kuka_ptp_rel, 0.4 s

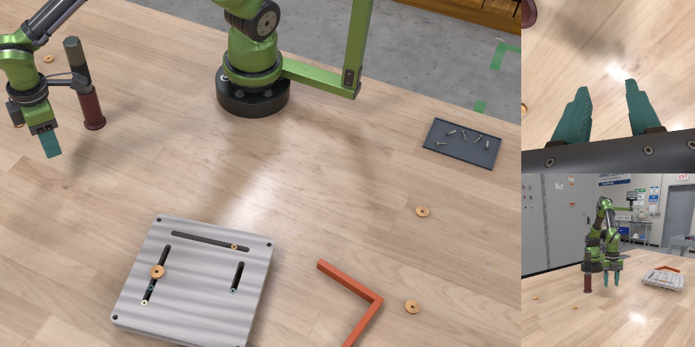R joints 21 33 -17 93 -6 65 -23, 386 -248 87, 0 1 -100, 59 81 1, 40. Camera 917 466 957, -57 -28 -77, -44 90 1

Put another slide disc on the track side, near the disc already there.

PTP_REL {A1 9.33, A2 5.87, A3 -2.93, A4 -6.60, A5 2.82, A6 2.07, A7 -0.92}
GRIP(42.3)
